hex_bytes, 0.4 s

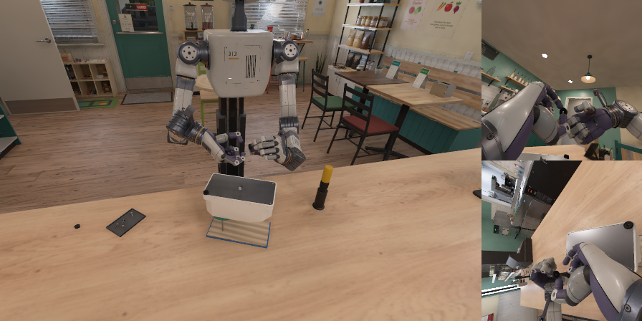R 23 381 662, 97 4 24, 17 58 -80, 19, tips 17 23 106, 17 71 108, 6 44 74, -10 40 66, -22 39 59. L 36 380 661, -97 -3 -25, -17 82 55, 4, tips 18 -32 107, 19 -59 108, 7 -44 66, -10 -41 59, -21 -41 53. Base. Camera 687, 1 55 84, 100 -2 0

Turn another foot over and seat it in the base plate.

7FF7FC81E81C7F67FCCD4800800800800800800800800800800800800800800800800800800800800800FE380F7FD7F2800800800800800800800800800800800800800800800
